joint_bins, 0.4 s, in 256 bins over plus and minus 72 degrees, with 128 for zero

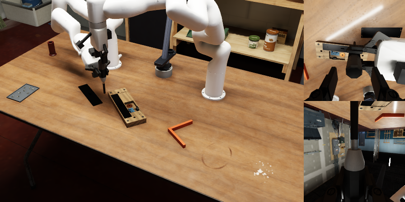R joints 95 -67 -101 170 -30 -25 121, 425 -118 208, 49 85 -22, -87 50 0, 30. L joints 11 28 53 80 -22 82 34, 429 -112 292, 0 0 -100, -50 -86 0, 60. Camera 1548 773 1049, -71 -39 -58, -48 88 0

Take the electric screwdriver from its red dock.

128 128 128 128 128 128 128 0 125 131 130 135 126 121 129 173
